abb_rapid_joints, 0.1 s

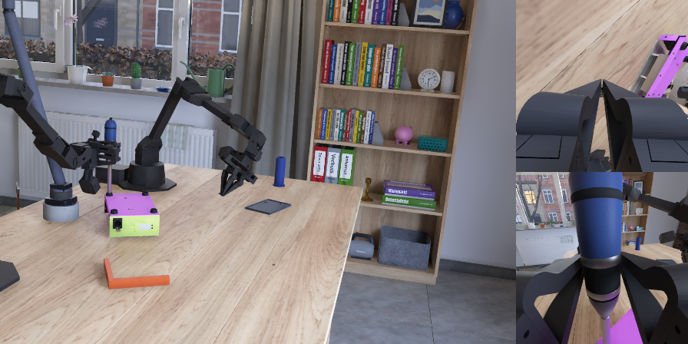R joints 84 13 119 0 -47 -1, 123 77 976, 11 99 7, 99 -12 1, 34. L joints 21 30 81 34 84 -24, 429 203 843, -39 -44 -81, -47 -65 59, 2. Camera 897 -1465 1298, -21 95 -22, 97 23 7
T_ROB_R: MoveAbsJ [83.5,13.3,119.5,0.2,-46.5,-0.6], vmax, fine, tool0;
T_ROB_R: g_MoveTo 33.8;
T_ROB_L: MoveAbsJ [21.5,30.4,81.0,34.0,84.0,-23.9], vmax, fine, tool0;
T_ROB_L: g_MoveTo 1.7;

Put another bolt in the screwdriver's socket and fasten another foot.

T_ROB_R: g_MoveTo 29.5;
T_ROB_L: MoveAbsJ [23.0,29.8,83.4,41.1,84.9,-13.2], vmax, fine, tool0;
T_ROB_L: g_MoveTo 0.0;
